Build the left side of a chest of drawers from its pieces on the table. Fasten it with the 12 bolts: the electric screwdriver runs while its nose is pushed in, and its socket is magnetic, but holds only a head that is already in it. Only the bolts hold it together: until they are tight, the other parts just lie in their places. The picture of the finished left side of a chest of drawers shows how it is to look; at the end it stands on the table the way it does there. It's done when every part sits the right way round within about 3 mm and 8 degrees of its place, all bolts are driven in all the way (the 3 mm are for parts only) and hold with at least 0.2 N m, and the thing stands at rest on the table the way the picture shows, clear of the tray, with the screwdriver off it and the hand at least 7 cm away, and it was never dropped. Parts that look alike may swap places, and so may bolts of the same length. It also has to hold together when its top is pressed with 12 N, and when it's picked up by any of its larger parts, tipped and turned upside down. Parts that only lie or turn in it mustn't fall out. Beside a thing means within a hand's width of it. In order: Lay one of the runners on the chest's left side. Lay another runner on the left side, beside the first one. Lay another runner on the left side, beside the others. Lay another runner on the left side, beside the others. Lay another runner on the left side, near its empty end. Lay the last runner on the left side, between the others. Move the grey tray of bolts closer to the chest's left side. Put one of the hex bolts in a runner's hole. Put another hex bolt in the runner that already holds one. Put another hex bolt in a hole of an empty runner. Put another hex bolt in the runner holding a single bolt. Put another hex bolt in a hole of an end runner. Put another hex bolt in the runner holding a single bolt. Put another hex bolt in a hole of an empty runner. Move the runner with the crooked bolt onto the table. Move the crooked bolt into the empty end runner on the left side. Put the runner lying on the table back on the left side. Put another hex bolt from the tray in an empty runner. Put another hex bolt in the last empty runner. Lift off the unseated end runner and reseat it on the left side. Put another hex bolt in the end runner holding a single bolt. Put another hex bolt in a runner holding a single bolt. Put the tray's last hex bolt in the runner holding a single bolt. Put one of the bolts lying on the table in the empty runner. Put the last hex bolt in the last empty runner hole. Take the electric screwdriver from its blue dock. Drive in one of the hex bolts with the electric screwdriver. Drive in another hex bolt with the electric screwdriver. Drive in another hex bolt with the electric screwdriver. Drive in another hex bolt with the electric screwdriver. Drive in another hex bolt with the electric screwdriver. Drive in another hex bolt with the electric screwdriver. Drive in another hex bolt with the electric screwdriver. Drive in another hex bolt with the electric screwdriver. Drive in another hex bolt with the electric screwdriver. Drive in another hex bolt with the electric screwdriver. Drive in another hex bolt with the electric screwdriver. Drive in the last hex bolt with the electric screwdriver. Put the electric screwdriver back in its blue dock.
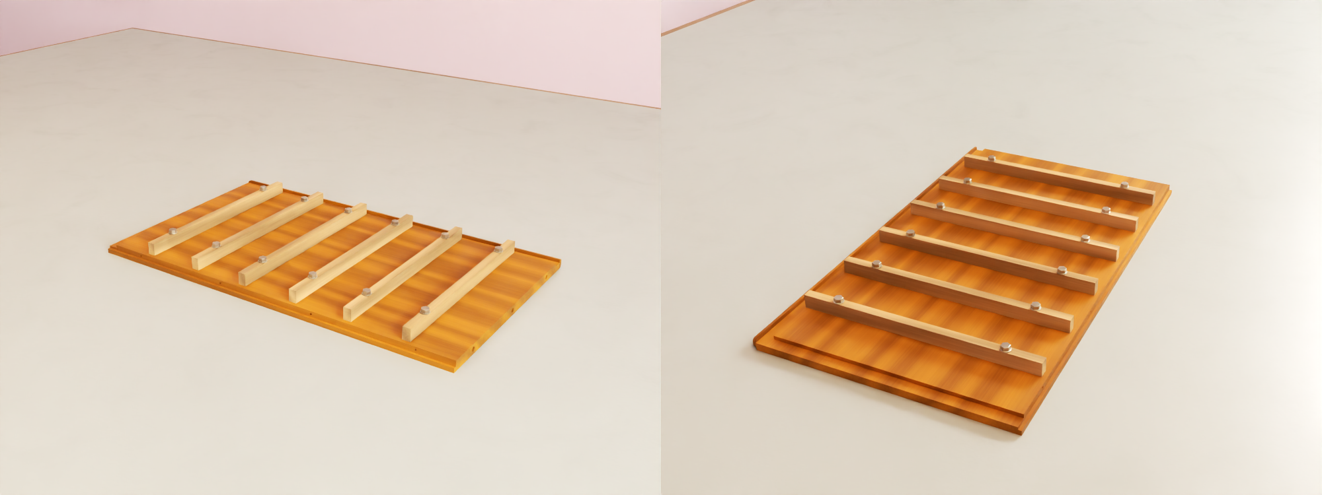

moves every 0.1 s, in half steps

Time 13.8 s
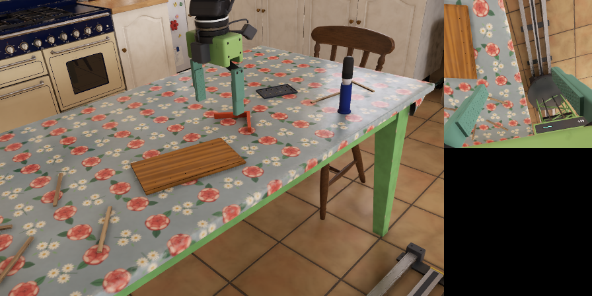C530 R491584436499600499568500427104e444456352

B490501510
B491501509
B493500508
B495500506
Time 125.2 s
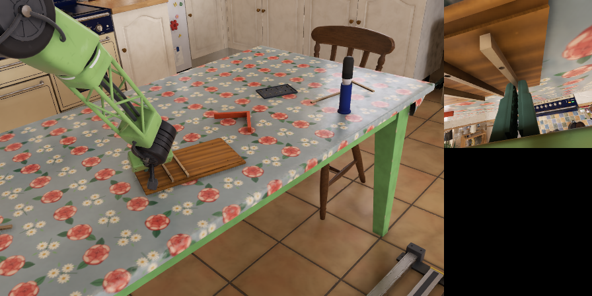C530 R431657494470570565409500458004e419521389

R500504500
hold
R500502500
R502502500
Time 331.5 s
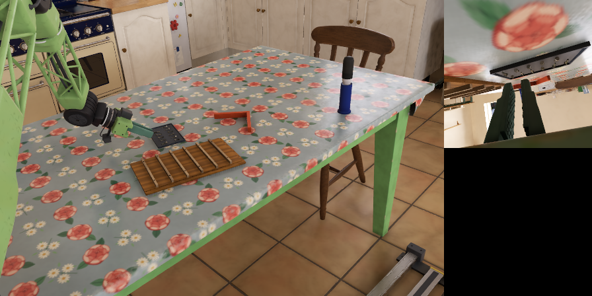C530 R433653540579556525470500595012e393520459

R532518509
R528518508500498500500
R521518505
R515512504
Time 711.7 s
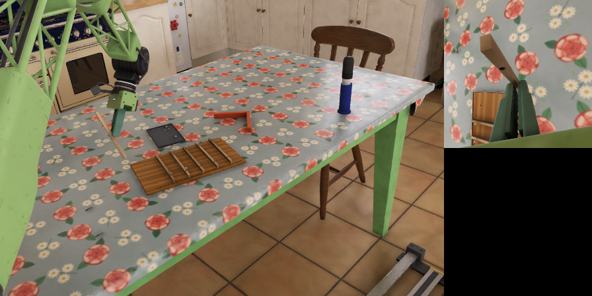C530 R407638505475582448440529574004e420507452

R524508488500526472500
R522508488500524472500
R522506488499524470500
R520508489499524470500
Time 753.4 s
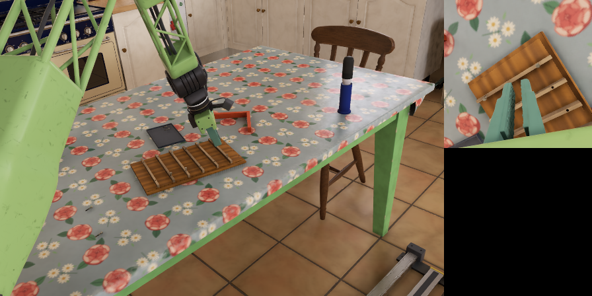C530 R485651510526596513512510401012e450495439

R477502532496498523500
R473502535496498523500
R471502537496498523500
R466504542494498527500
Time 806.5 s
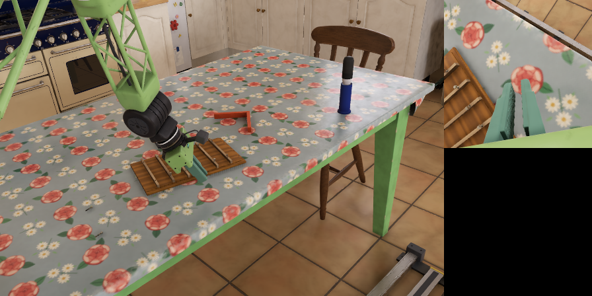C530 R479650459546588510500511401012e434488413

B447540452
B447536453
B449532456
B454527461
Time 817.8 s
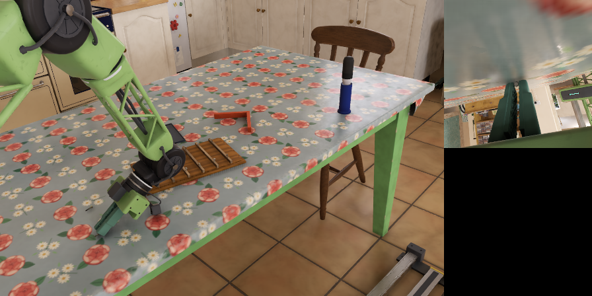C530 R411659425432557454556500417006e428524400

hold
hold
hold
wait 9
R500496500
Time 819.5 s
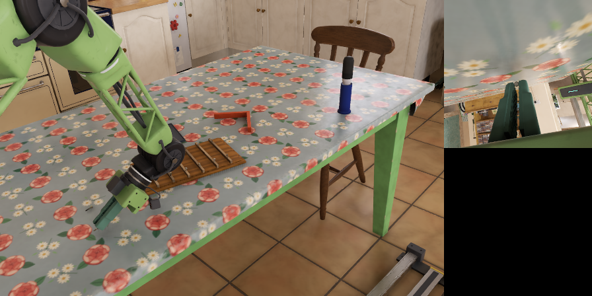C530 R411654426432557454555500417006e428521399

R506464509503504491500
R511472519508504485500
R515484528513506478500
R520494537516508471500
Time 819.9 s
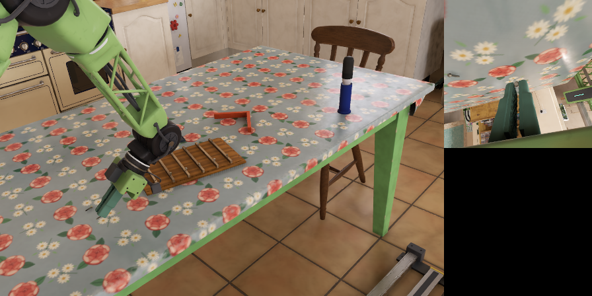C530 R413649429437566460553499415006e425512394

R525500545517510467500
R528502548517510467500
R526502547517510467500
R524502547519508467500
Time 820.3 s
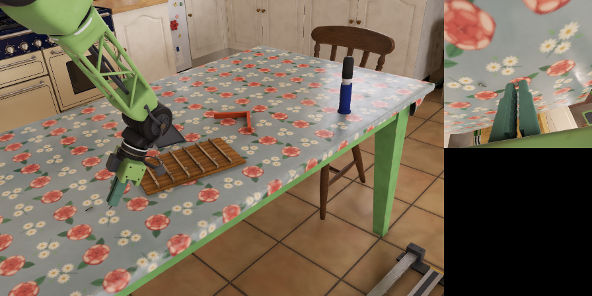C530 R419650440454585474545497411006e420505391

R526500547519508467500
R528500546519510465500
R526500547519510465500
R526498549519510467500
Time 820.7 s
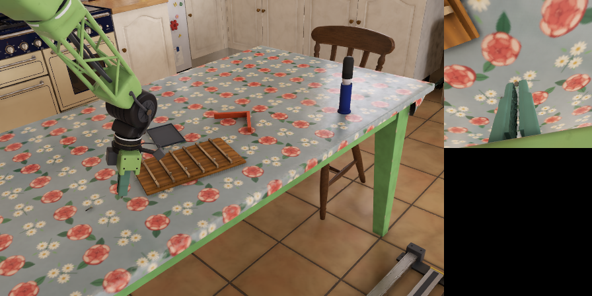C530 R424650449472595487539499408006e414499389

R528498546519510467500
R528500546517510467500
R528498546517508465500
R530500546517508465500
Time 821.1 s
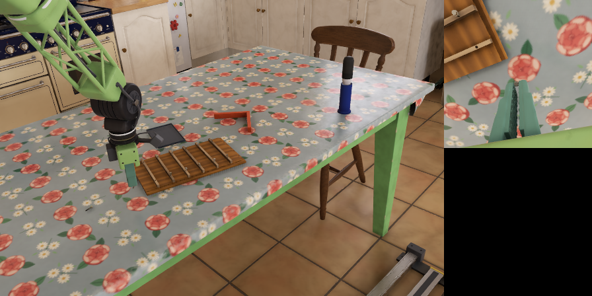C530 R430649459495600500533502406006e408497389

R527498544519510465500
R525498543517510467500
R524498537516508471500
R524500535514506473500
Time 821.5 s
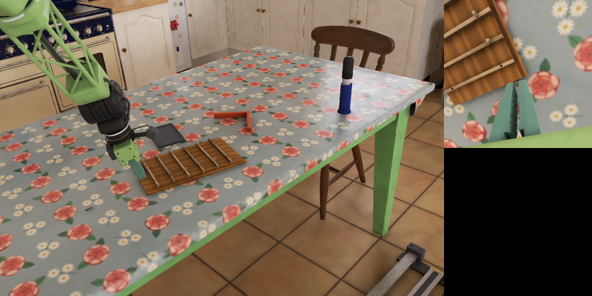C530 R435649467519598512527506404006e403497391

R519500533514506475500
R517500532512508476500
R517504528511506478500
R516512526511504480500
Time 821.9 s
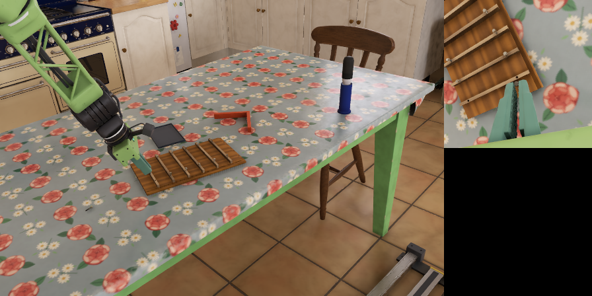C530 R440649475537591520524511404006e399499394

R511518519508504485500
R506520509
R503518504
R502516500
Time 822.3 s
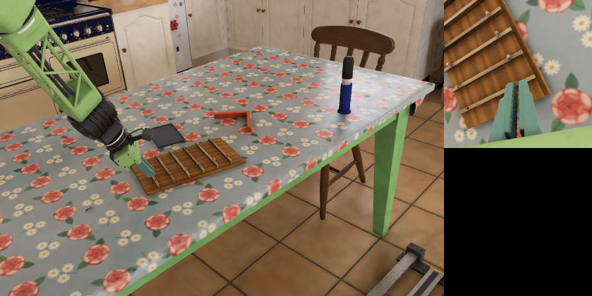C530 R441653477542588522523513404006e398503398

R500510500
R500506500
hold
hold
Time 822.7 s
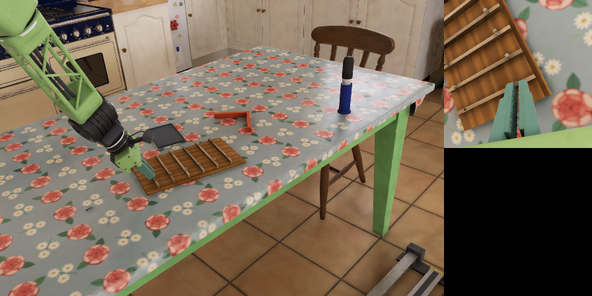C530 R441654477542588522523513404006e398505398

hold
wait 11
R502500500500500498500
R502500498497500494500
R501500496493500491500
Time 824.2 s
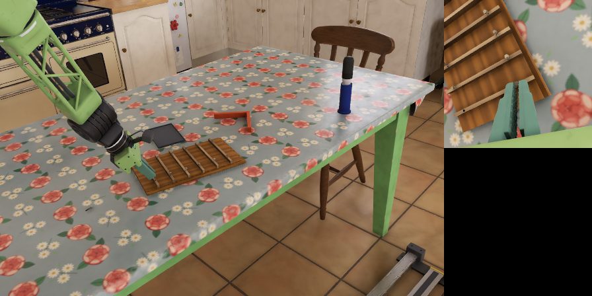C530 R441654476544588520524511403006e398505399

R500500498493500493500
hold
hold
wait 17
R500500502
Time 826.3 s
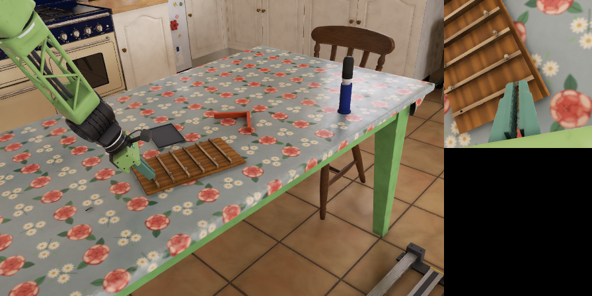C530 R441654476546587518524508403006e396506399

hold
hold
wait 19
R500500498
hold
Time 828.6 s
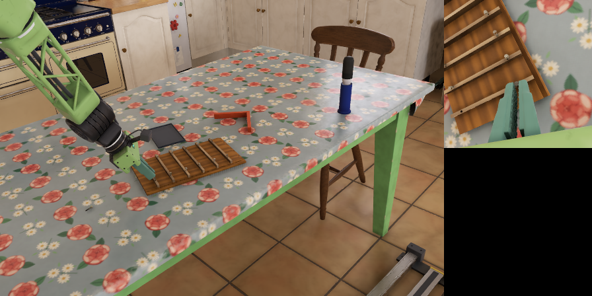C530 R441654476546587518524508403006e396506400

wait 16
R500502500
R500504500
hold
R500502500
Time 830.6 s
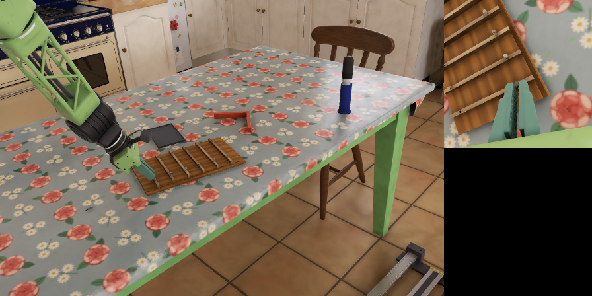C530 R441655476546587518524508403006e396506400

R500502500
R500504500
hold
R500504500
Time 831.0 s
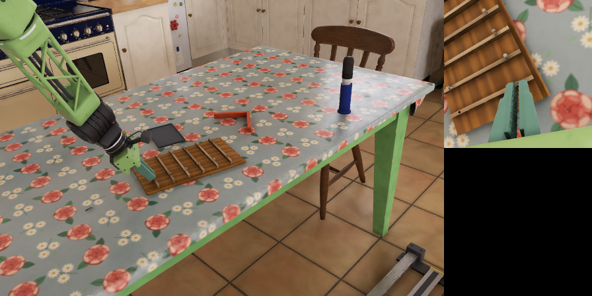C530 R441656476546587518524508403006e397506400

hold
hold
R500502500
R500504500
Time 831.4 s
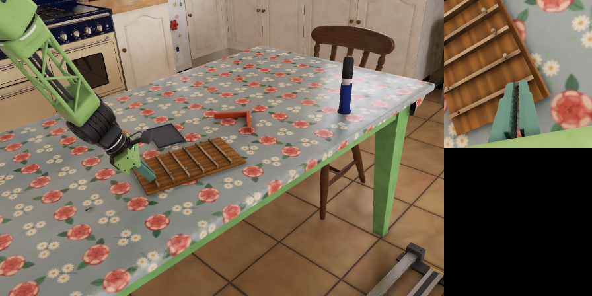C530 R441656476546587518524508403006e397507400

R500504502
R500504502
hold
R500504500
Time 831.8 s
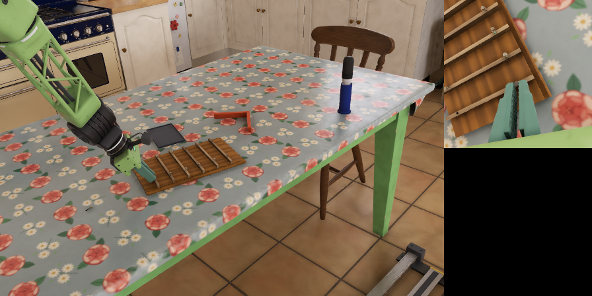C530 R441657476546587518524508403006e397507401

hold
R500504500
R500504500
R500504500
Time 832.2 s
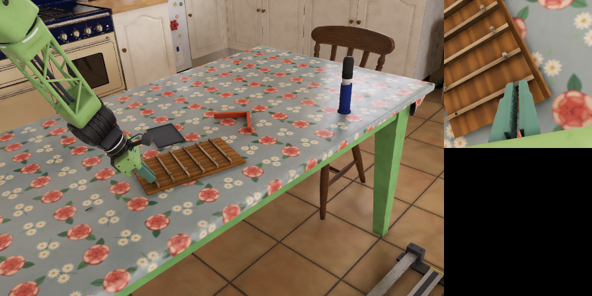C530 R441658476546587518524508403006e397508401

hold
R500502500
R500504500
R500504500
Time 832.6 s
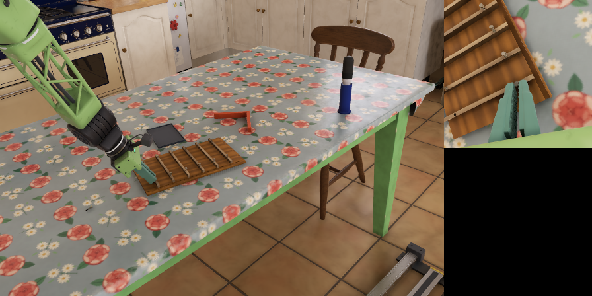C530 R441658476546587518524508403006e397508401

R500504500
R500506500
hold
R500506500500500500500
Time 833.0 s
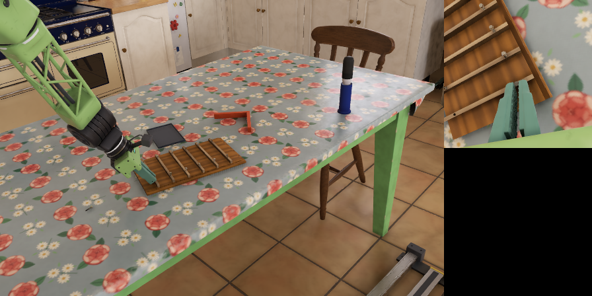C530 R441658476546587518524508403006e397508401

hold
hold
hold
hold
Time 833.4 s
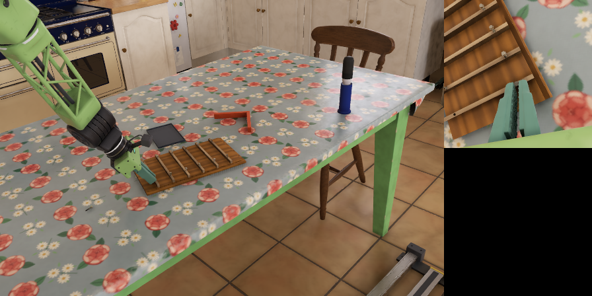C530 R441658476547587518524508403006e397509401

hold
hold
hold
hold
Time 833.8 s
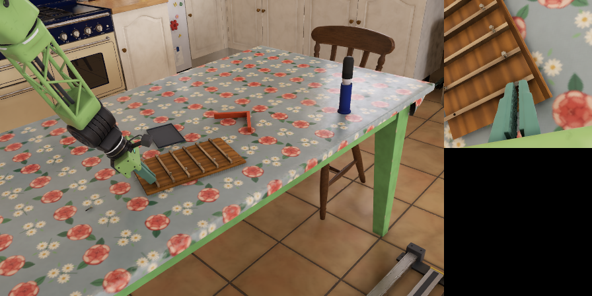C530 R441658476547587518524508403006e397509401

hold
hold
hold
hold
hold
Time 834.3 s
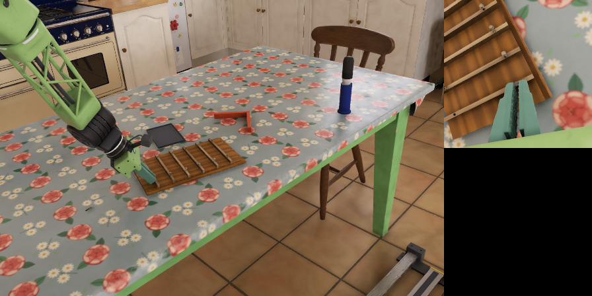C530 R441658476547587518524508403006e397509401

hold
hold
hold
hold
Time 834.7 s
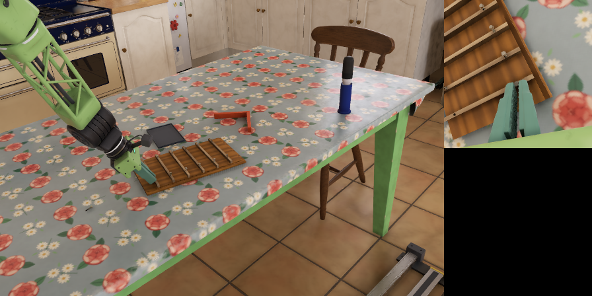C530 R441658476547587518524508403006e397509401

hold
hold
hold
hold
hold
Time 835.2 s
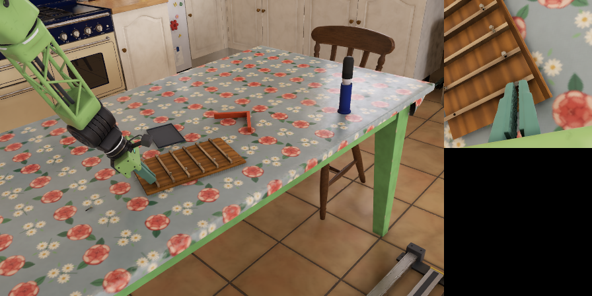C530 R441658476547587518524508403006e397509401

hold
hold
hold
hold
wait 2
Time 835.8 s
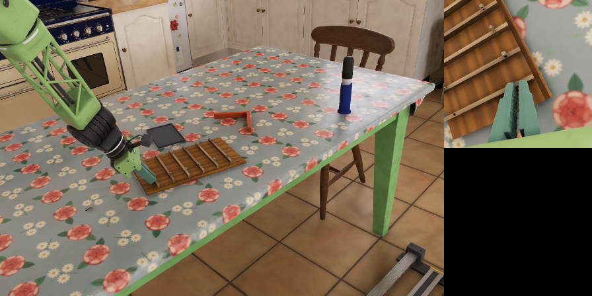C530 R441658476547587518524508403006e397509401

hold
hold
hold
hold
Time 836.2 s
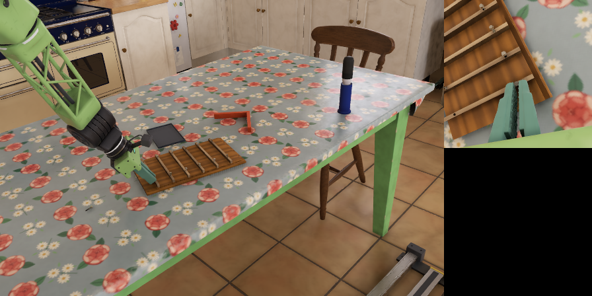C530 R441658476547587518524508403006e397509401

hold
hold
hold
hold
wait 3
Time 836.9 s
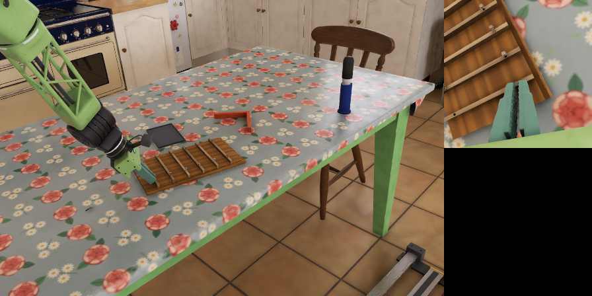C530 R441658476547587518524508403006e397509401

hold
hold
hold
hold
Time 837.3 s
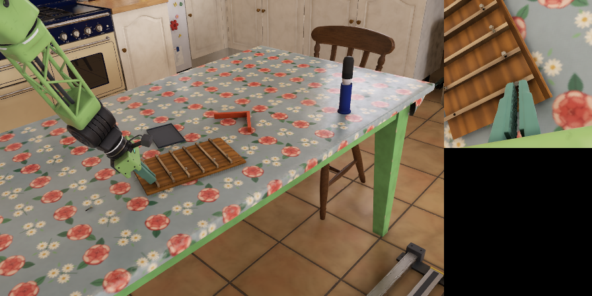C530 R441658476547587518524508403006e397509401

hold
hold
hold
hold
hold
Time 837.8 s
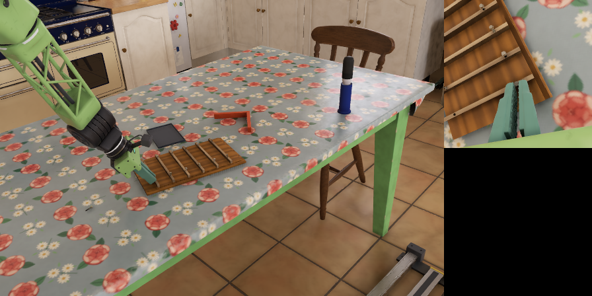C530 R441658476547587518524508403006e397509401

hold
hold
hold
hold
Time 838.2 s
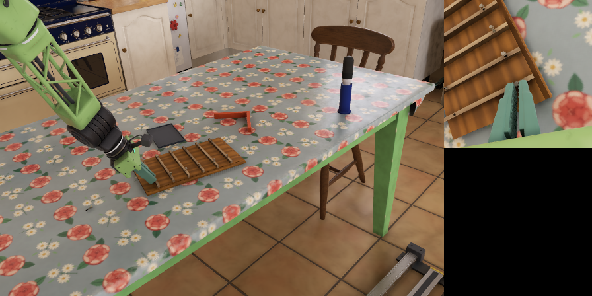C530 R441658476547587518524508403006e397509401

hold
R500500500
R500498500
R500496500
hold
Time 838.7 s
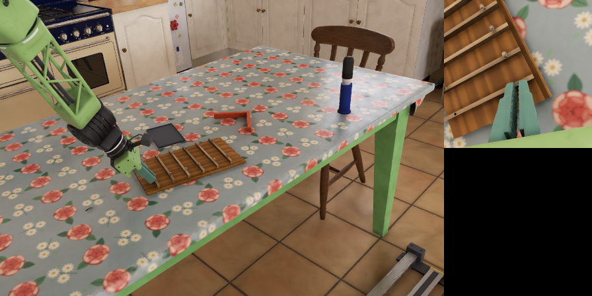C530 R441658476546587518524508403006e397508401

hold
hold
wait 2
R500502500
hold
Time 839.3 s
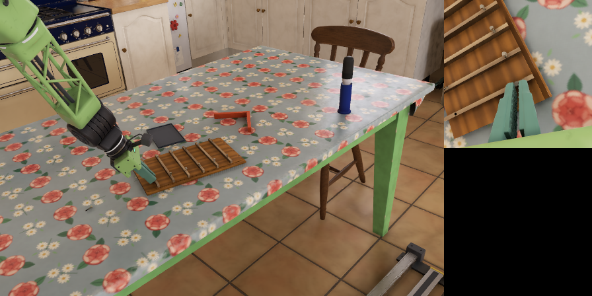C530 R441658476546587518524508403006e397508401

R498502500
R498500500500500500514
R500500500500500500506
hold
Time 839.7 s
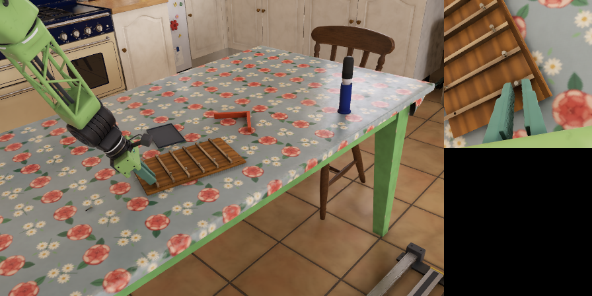C530 R441658476546587518524508403012e396508401

hold
hold
hold
hold
hold
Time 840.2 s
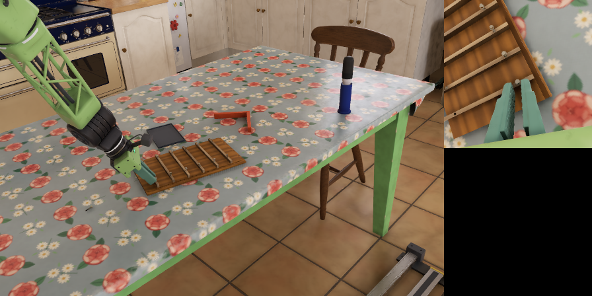C530 R441658476546587518524508403012e397508401

hold
hold
hold
hold
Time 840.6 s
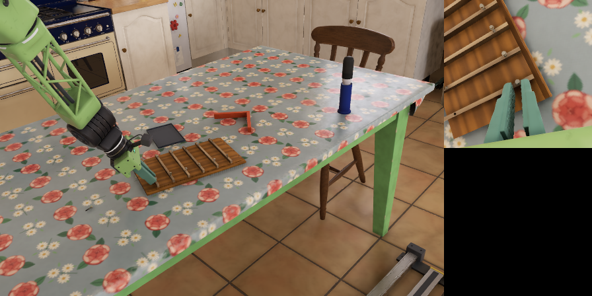C530 R441658476546587518524508403012e397508401

hold
hold
hold
hold
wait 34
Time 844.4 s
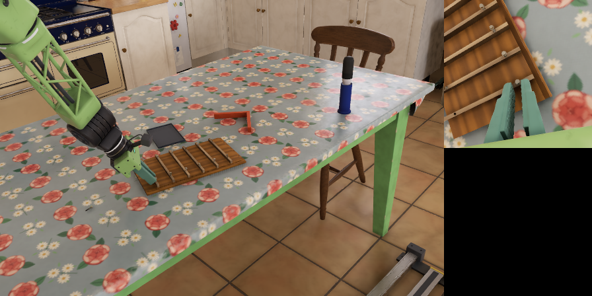C530 R441658476546587518524508403012e397508401

R500496500
R500488500
R498480498498500502500
R495474497497498505500
